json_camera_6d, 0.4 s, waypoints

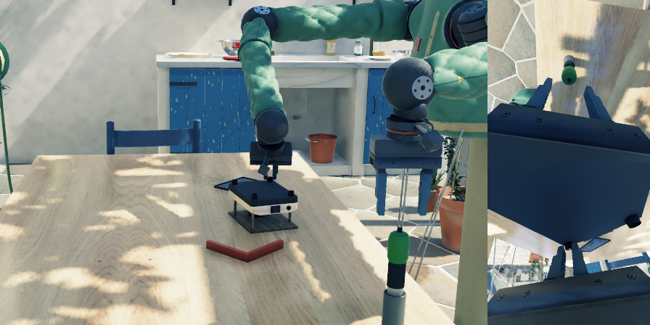R 73 33 1921, 1 59 80, -100 -1 2, 13. L 267 76 1174, -1 97 23, -100 0 -3, 60. Camera 593, 2 -97 -24
{"right": {"position": [0.073, 0.033, 1.921], "rotation": [-0.020, 0.805, -0.593, -1.000, -0.010, 0.021], "gripper": 0.013}, "left": {"position": [0.267, 0.076, 1.174], "rotation": [0.027, 0.232, -0.972, -1.000, -0.003, -0.029], "gripper": 0.060}}

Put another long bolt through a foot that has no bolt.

{"right": {"position": [0.073, 0.027, 1.918], "rotation": [-0.021, 0.805, -0.593, -1.000, -0.010, 0.021], "gripper": 0.013}, "left": {"position": [0.267, 0.076, 1.174], "rotation": [0.027, 0.231, -0.973, -1.000, -0.004, -0.029], "gripper": 0.060}}
